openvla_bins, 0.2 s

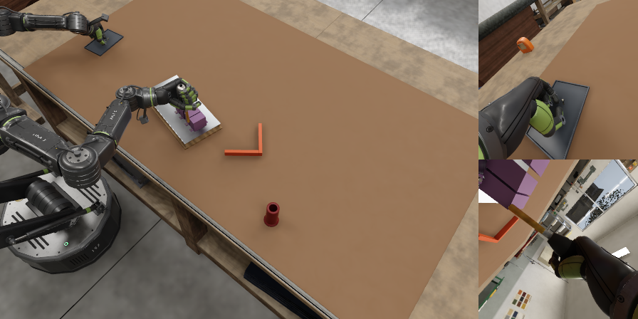R -124 -174 1178, 88 41 -23, 46 -72 52, 0, tips 35 63 103, 19 36 70, 5 35 70, -9 31 64, -22 31 61. L -593 -524 1654, 20 46 87, 24 84 -49, 1, tips 17 -35 106, 18 -58 108, 6 -43 74, -10 -40 66, -21 -39 60. Base. Camera 1863, 0 -54 -84

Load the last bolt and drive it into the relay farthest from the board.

128 128 128 128 128 128 0 128 128 128 128 128 128 128 128 128 128 128 128 128 128 128 128 129 130 128 128 128 2 128 128 128 128 128 128 128 128 128 128 128 128 128 128 128 128 128 128
